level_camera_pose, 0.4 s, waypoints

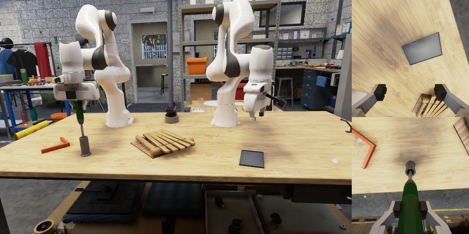R -444 205 972, 0 100 -1, 99 0 -17, 29. L 338 256 909, 0 100 1, -65 0 -76, 80. Camera 436, -1 26 96, 100 4 0
R389551493500600499599500483029 L585564477500600501435500424080

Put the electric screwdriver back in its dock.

R389564493500600499599500483000
